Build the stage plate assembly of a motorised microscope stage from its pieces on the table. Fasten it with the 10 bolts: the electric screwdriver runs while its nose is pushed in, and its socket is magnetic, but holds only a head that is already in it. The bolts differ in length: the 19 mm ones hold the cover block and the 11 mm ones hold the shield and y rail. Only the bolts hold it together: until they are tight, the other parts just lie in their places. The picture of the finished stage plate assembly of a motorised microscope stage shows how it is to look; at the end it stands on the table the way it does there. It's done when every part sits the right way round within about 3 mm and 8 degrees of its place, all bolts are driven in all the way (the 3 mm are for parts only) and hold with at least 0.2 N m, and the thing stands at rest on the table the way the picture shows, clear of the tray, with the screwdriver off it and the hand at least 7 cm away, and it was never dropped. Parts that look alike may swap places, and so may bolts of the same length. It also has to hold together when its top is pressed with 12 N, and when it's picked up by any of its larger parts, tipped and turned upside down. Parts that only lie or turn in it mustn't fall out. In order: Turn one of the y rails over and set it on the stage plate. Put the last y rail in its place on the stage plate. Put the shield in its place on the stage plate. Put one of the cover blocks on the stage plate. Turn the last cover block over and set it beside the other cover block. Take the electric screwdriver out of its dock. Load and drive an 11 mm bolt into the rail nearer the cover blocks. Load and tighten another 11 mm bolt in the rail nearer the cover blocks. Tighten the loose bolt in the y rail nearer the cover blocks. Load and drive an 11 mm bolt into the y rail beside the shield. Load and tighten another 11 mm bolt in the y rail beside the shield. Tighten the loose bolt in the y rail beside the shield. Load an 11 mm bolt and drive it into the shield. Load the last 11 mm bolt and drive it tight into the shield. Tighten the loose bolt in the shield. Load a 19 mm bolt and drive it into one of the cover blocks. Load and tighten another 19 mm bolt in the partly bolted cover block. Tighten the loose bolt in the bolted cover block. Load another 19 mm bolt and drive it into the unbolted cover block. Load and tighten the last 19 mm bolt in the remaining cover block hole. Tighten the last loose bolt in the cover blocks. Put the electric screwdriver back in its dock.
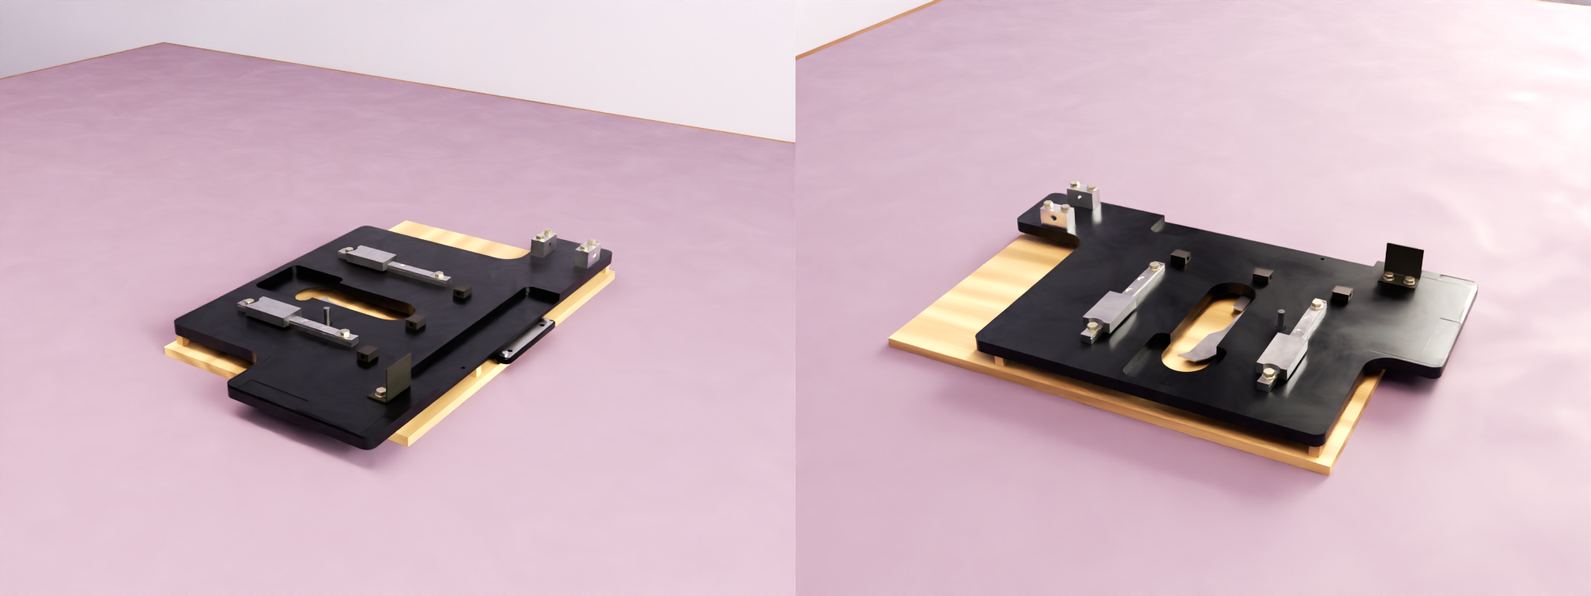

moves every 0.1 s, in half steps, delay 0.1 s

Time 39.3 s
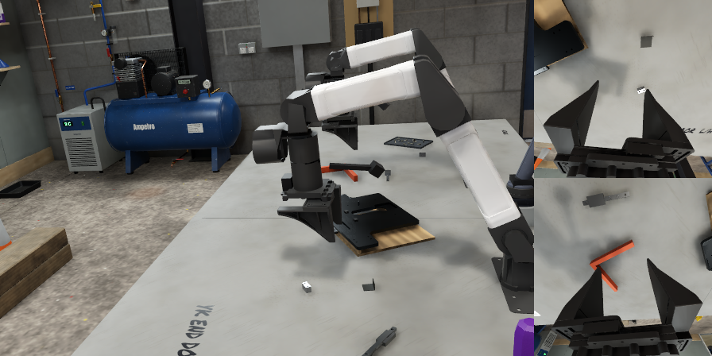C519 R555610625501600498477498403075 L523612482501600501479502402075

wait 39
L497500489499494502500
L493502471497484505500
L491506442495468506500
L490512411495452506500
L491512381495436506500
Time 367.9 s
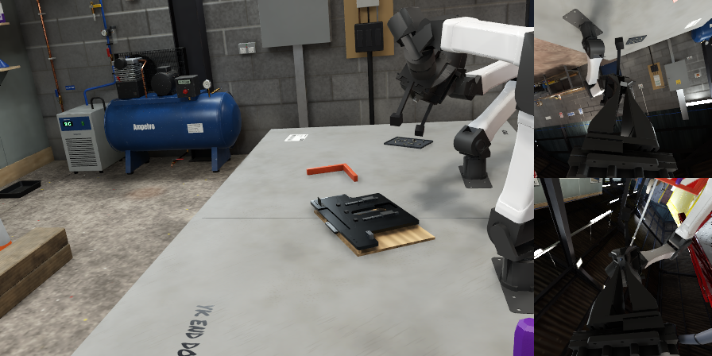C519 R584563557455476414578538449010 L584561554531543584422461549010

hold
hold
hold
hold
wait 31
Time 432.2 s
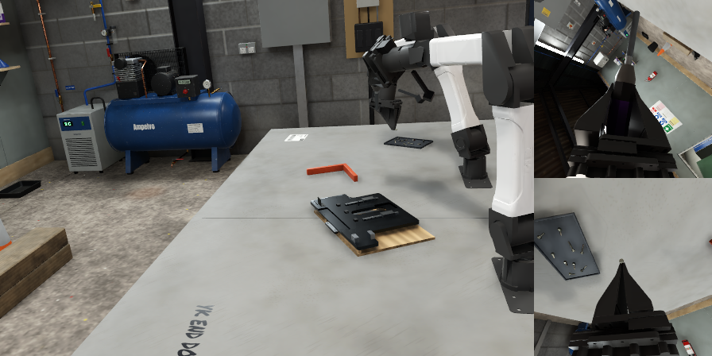C519 R594615686480598497432484428002 L565549587449512585437562453031

R405436364464566526500
R405436359459566523500
R411434356456564522500
R416432352451564519500
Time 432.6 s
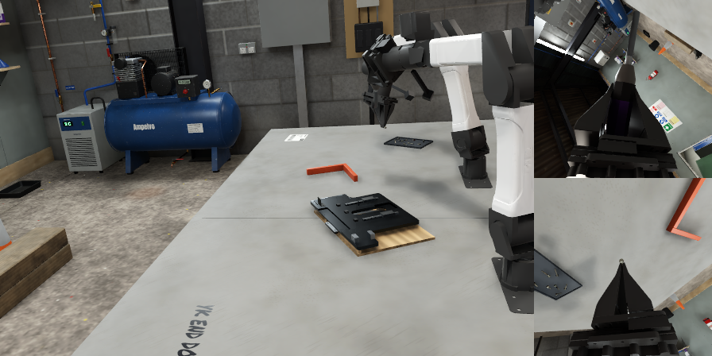C519 R582608669469595491419469450002 L565549587448511585437563454031

R421428350446564516500
R428424350444564515500
R440424349439564512500
R452426347435562507500
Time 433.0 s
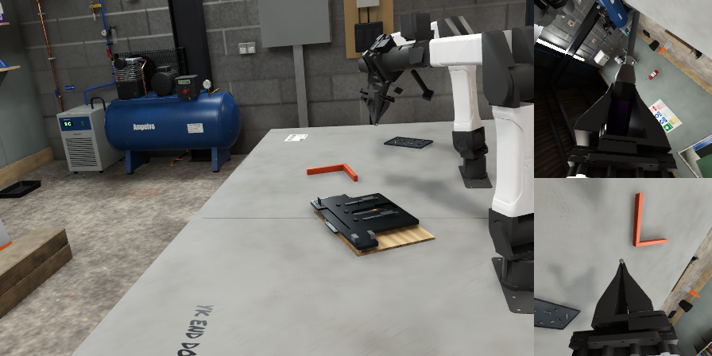C519 R572600649460589481413456479002 L565549587448511585437563454031

R461428349430562502500
R467430355429558499500
R476432363427554495500
R483438376431550492500
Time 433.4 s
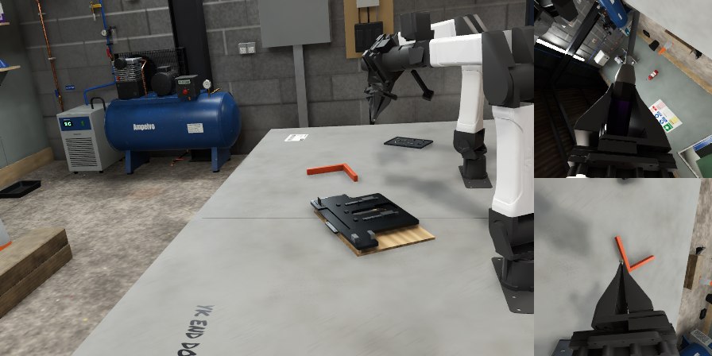C519 R568591629453582468412454512002 L565549587448511585437563454031

R488446391434544491500
R491454409441538491500
R493462427449532490500
R493470443458526492500
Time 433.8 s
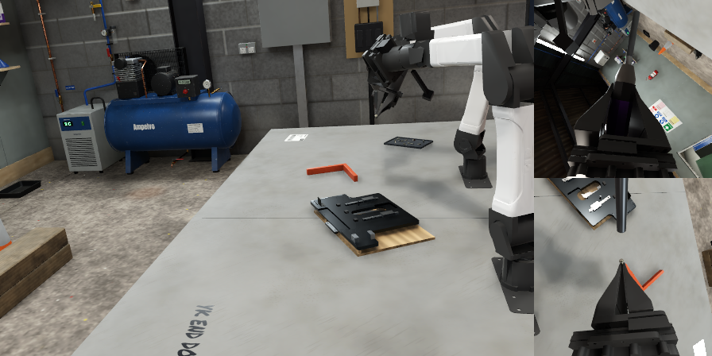C519 R568585613450575456414465537002 L565549587448511585437562454031

R494474460467520493500
R495480470474514497500
R496484480483510499500
hold
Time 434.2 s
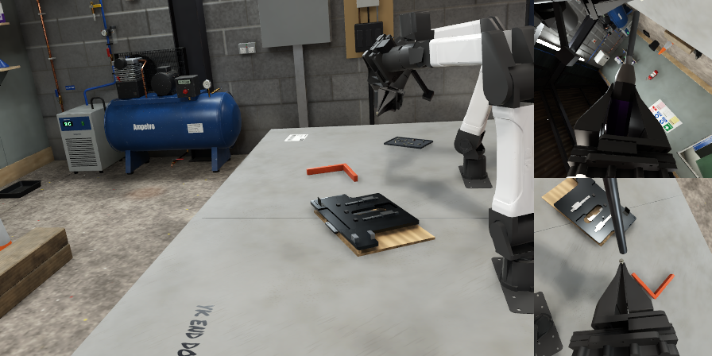C519 R567583608449571451417475549002 L565549587448511585437562454031

hold
hold
hold
hold
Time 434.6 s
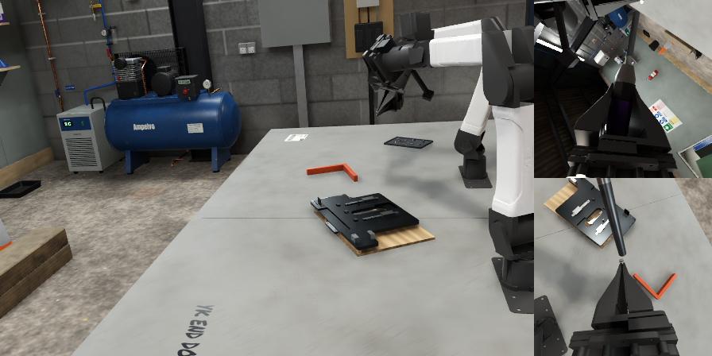C519 R567582608449570450418477552002 L565549587448511585437562454031

R500494492
hold
hold
hold
hold
hold
hold
hold
hold
hold
hold
hold
hold
hold
hold
hold
hold
hold
hold
L499462511
hold
hold
hold
hold
hold
hold
hold
hold
hold
L499462511
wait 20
L500458508
L504444499526498503500
L507432489530498503500
L511430486
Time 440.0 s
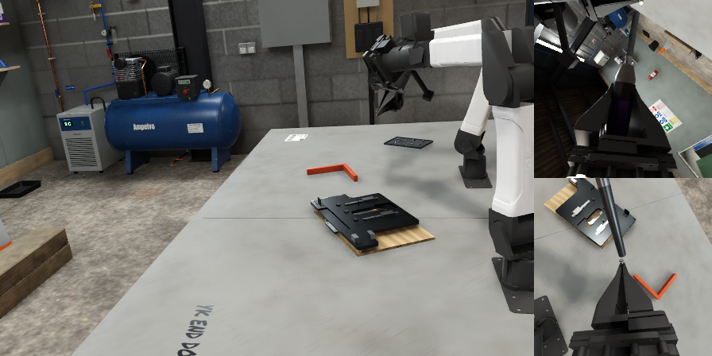C519 R567582608449570450418477552002 L565549587448511585437562454031

L510430484530498503500
hold
L508410485535498504500
hold
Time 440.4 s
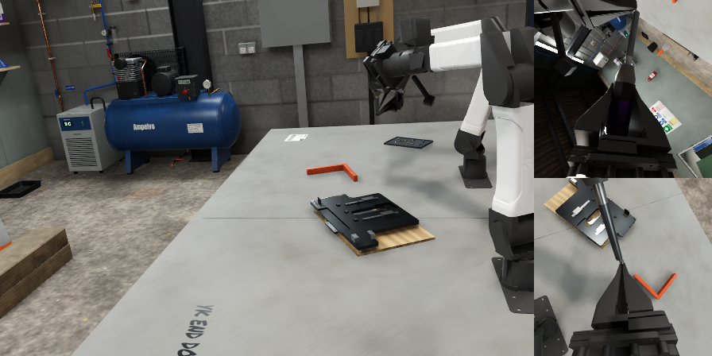C519 R567582608449570450418477552002 L565553587449512585437562453031

hold
hold
hold
hold
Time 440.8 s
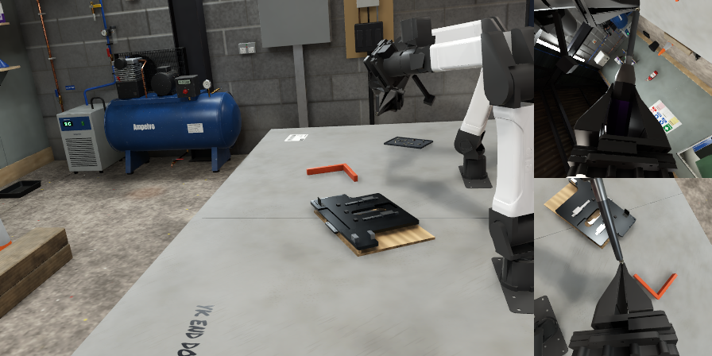C519 R567582608449570450418477552002 L566551587449510585437563454031

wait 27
R500494494497498505500 L503420491527498506500
R499496496500496506500 L501428496523500508500
R499496496502494506500 L501430498521500508500
hold
hold
L501428498521500508500
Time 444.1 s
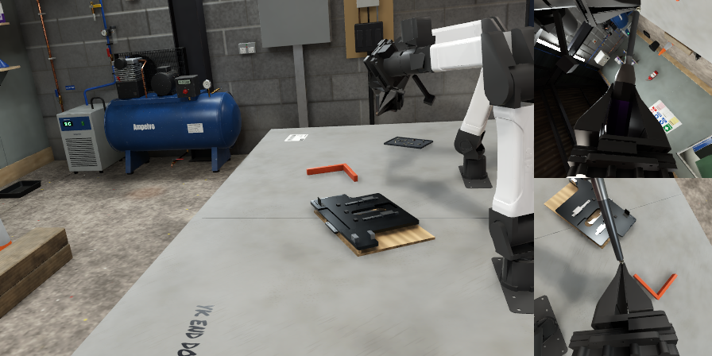C519 R567582608449570450417477551002 L566551587449510585437563454031

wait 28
R499492496497498505500
R500486494495498506500 L501430498523500506500
R499482490493496506500 L502430499
R498480488492496507500
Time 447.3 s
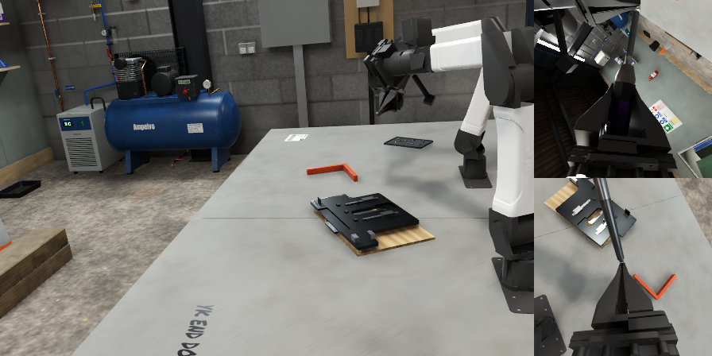C519 R567582608449570450417476551002 L566551587449510585437562454031

R498478486492496509500 L502432499
R498478486 L502436499520500504500
R498478488494496508500 L502440499
R498480488 L504446501518502505500
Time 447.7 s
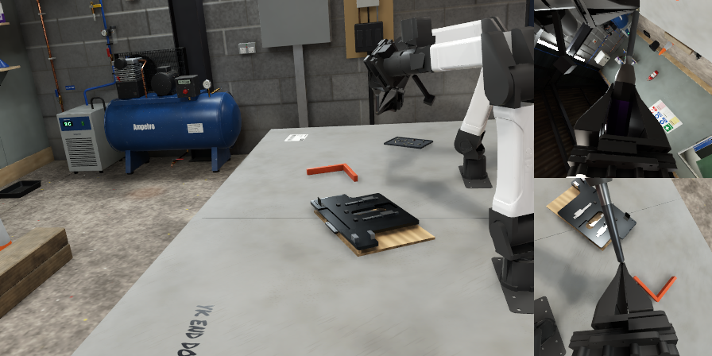C519 R567581607449568448417476550002 L566552587449510585436562455031

R498478488494496508500
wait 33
L504448501518502503500
R499472484490494509500 L505462503513504502500
R499460477485494513500 L511486507506506500500
R502426458471488523500 L527546513488512495500
R506384431457480536500 L549620519467520487500
R505402440464484532500 L540590515476516490500
R499446463480492518500 L518516511499508498500
R497470478490496509500 L506478507509502502500
R498482486496496507500 L501460504516502504500
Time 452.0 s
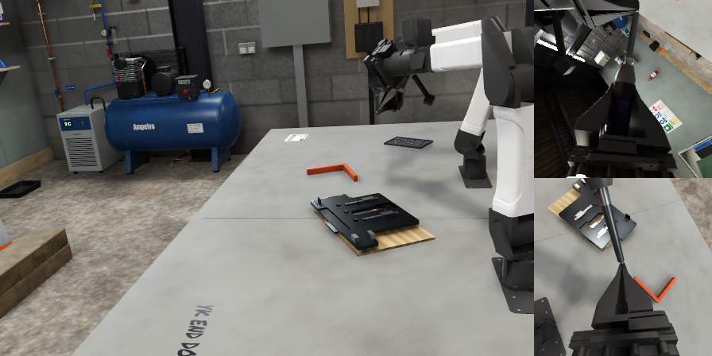C519 R567581606448567447417476551001 L566552587450511586436562454031

R498484488495496506500 L503456503516502504500
hold
R500482485
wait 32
R499488490497496505500 L505452503518502503500
R498500499500500500500 L502440499520500504500
R495510506505502496500 L502432499523500506500
R497518509507504494500 L502432499
R498522513508504493500 L502432499
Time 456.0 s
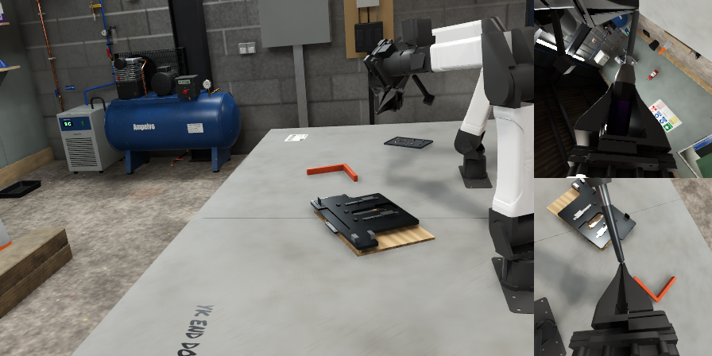C519 R567581607448568448417476551002 L565551587448510585437562454031

hold
hold
hold
hold
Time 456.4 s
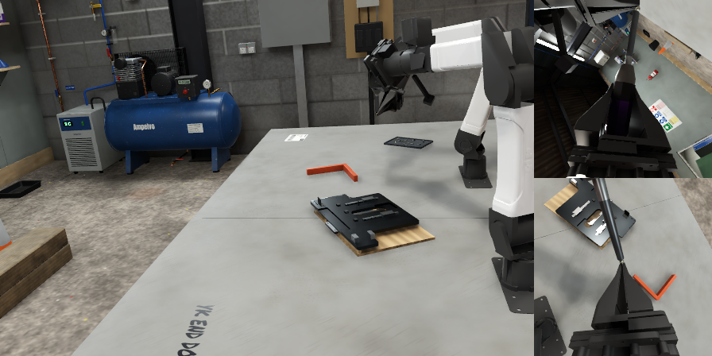C519 R567582608449570450417476551002 L565551587448510585437562454031

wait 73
R496504501500500500500
R495490491495498504500 L501432498
R496480487493496506500 L501432498523500506500
R497476484492496509500
R497474484490496509500 L501434498
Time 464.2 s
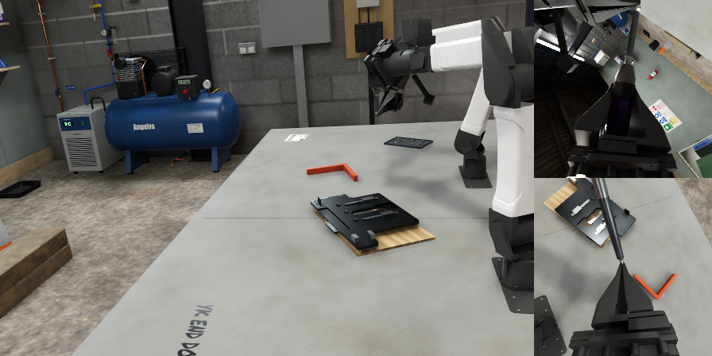C519 R567583608449570450417477551002 L565551587448510585437562454031

R497472484490496509500 L504438499522500504500
R498474486 L504442499520502504500
R498476486492496509500 L504446501
R498476488 L504448501518502503500
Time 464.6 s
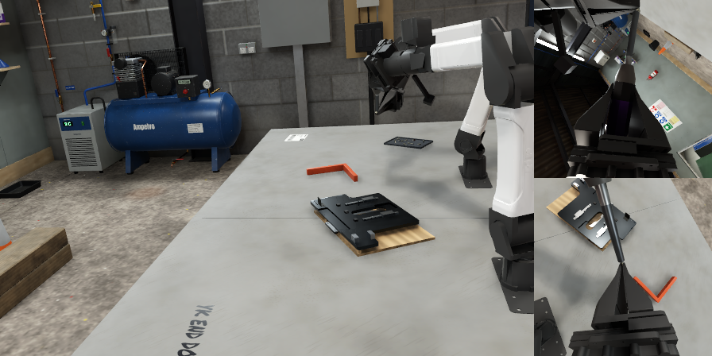C519 R567581607449568448417476551002 L565551587448510585437562454031

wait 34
R499480490495498506500 L504446501
R499492498499500502500 L501440498520500504500
R498504507503500497500 L501434496523500506500
R500512513507502494500
R499518517508504493500 L501434496
hold
R500516513508502493500
hold
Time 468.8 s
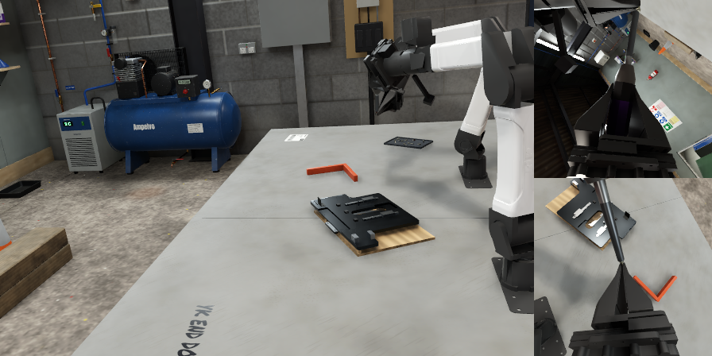C519 R567582608449569449417476551002 L565551587448510585437562454031

hold
hold
hold
hold
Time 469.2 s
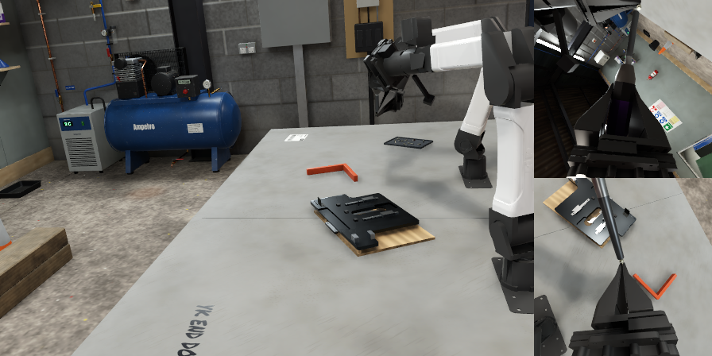C519 R567583608449571451417477551002 L565551587448510585437562454031

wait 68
R497506505501500498500
R499498502501498502500
R498490501498496507500
hold
R499488498
hold
R498490499
